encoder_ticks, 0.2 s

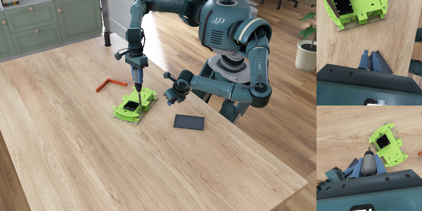R joints 106 8 -107 67 -68 77 46, 540 6 240, 3 11 -99, 16 -98 -10, 31. L joints 63 50 -73 109 -91 68 -34, 424 114 128, 0 -47 -88, -100 -3 1, 10. Torso joints 386. Base. Camera 1107 1067 1017, -43 -67 -61, -84 54 0
3251,2138,825,2815,1279,2919,2576,31,2768,2613,1214,3293,1010,2826,1658,10,386,0,0,2048

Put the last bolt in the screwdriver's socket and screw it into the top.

3230,2058,795,2671,1274,2968,2599,0,2768,2614,1214,3293,1010,2825,1658,10,386,0,0,2048
